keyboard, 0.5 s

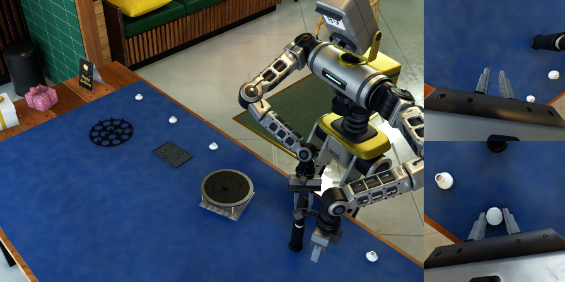R 317 1261 1148, -2 91 -42, -100 0 5, 36. L 295 1125 842, -12 99 -8, 47 12 87, 21. Base. Camera 1280, -1 64 77, 100 1 0

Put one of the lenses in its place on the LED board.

R> a3 r33 w2 x2 L> d44 f25 w43 i3 q18 l1 z33
